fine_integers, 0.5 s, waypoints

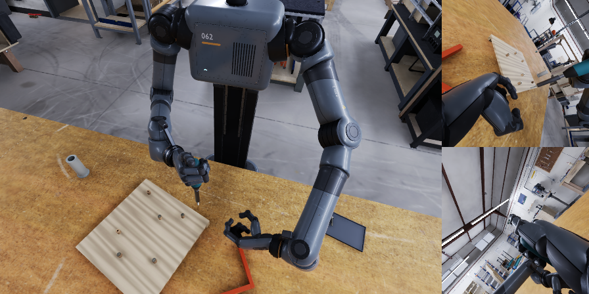R 473 52 1097, -16 96 23, 98 12 16, 0, tips 69 94 79, 24 40 81, 6 37 76, -12 30 67. L 496 123 867, -76 -64 -12, -63 68 38, 9, tips 17 -28 107, 26 -64 109, 6 -44 75, -13 -40 67. Base. Camera 780 136 1542, -63 -15 -76, -25 97 2
47267,5207,109695,-8529,-11948,-13120,0,6862,9390,7889,2409,4047,8097,560,3672,7598,-1214,2973,6724,49559,12313,86697,8820,-14526,2273,914,1715,-2837,10747,2553,-6423,10899,560,-4380,7470,-1311,-4022,6654,0,0,0

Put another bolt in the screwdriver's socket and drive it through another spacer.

45640,-4799,108582,-8037,-12192,-12646,0,6626,9542,7945,2412,3987,7539,560,3847,7082,-1218,3238,6210,47731,19306,86173,6889,-17794,4271,0,1842,-3567,10503,2542,-5689,10553,560,-4388,7038,-1314,-4028,6224,2,-1,0
